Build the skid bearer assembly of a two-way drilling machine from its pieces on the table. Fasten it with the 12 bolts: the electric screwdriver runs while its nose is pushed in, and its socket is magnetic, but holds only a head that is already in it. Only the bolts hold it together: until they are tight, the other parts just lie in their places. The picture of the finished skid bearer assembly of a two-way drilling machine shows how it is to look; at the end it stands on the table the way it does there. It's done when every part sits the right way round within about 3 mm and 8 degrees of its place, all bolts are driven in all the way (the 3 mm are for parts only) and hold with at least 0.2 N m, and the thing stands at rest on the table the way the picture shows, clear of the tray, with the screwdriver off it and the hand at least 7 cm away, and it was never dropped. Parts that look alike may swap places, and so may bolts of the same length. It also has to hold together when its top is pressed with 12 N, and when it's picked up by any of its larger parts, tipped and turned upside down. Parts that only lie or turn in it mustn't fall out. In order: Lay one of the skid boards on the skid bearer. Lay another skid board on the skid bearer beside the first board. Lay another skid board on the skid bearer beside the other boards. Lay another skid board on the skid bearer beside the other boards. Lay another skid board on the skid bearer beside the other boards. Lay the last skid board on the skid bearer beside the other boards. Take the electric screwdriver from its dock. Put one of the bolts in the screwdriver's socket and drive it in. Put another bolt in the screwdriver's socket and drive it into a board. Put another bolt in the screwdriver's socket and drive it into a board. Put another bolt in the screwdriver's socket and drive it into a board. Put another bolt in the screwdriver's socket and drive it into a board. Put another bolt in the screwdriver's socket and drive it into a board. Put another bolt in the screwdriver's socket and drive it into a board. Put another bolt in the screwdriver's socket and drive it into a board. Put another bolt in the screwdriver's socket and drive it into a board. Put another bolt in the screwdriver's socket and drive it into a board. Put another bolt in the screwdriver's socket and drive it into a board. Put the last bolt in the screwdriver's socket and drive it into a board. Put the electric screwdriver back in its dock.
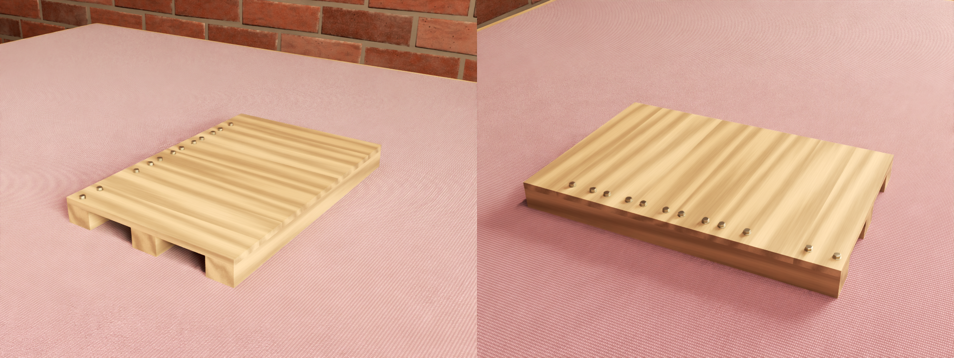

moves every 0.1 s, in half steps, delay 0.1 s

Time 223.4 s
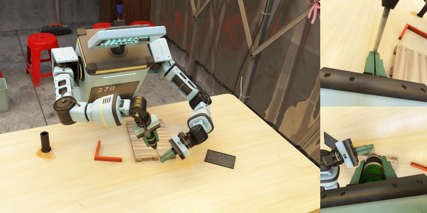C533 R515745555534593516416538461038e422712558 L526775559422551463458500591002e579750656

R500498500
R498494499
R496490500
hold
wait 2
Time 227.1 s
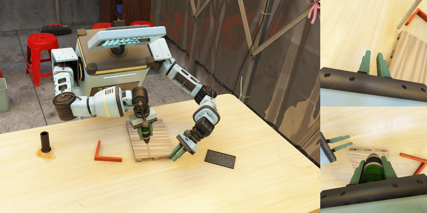C533 R506744565515599506411516458038e422706558 L542775565439574471450493586017e585739658

R477516527494500517500 L570508526528486462500
R490512513498500508500 L545504517519490473500
R497506505 L522504510511494485500
R499500502499500502500 L507500503
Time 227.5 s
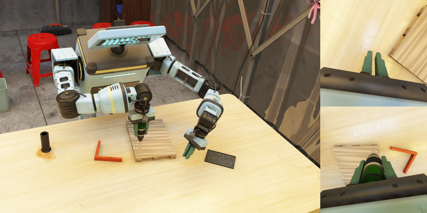C533 R501748571501600500409501458038e425705559 L557777571465592483439491579009e588730656

hold
hold
hold
hold
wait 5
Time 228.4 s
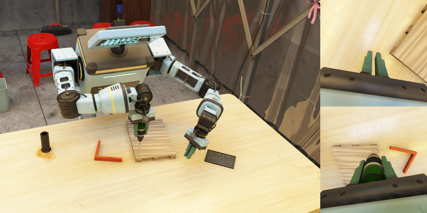C533 R501748572500600500409500458038e425705559 L558777571467593485438491578009e588730656

hold
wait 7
R499498502
R497500505
R498502508
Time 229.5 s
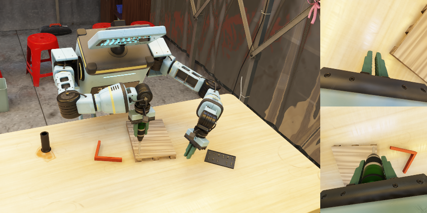C533 R500748572500600500409500458038e425705559 L558777571467593485438491578009e588730656

R498502510
R497502505
R499504502
R500504500
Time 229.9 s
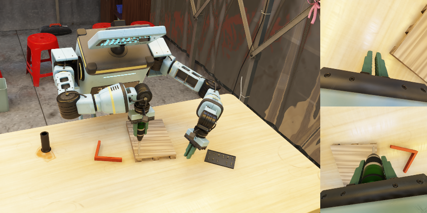C533 R500749573500600500409500458038e425706559 L558777571467593485438491578009e588730656

R500504500
R500504500
R500506500
R500506500
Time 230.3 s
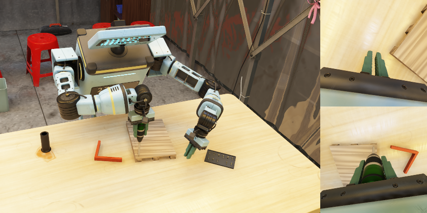C533 R500750573500600500409500458038e425706559 L558777571467593485438491578009e588730656

R500504500
hold
hold
R500498500
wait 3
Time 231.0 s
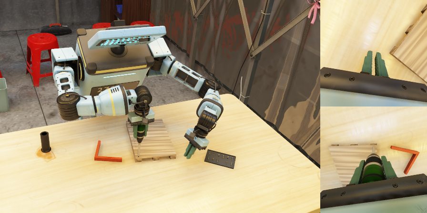C533 R500751573500600500409500458038e425707559 L558777571467593485438491578009e588730656

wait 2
R500500500 L510500502501498498500
R500502500 L521500507503496497500
R500504500 L542500515507490494500
R499504502 L562500522510484492500
R499504502 L581500529511478490500
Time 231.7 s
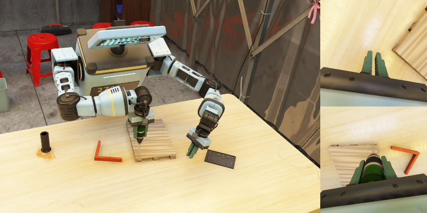C533 R500752573500600500409500458038e425707559 L563777573470594486435491575009e589729657

R499506502 L594502535513476486500e515480525
R500508500 L602504536514474484500
R500510500 L602506536514474484500
L602510536513472486500
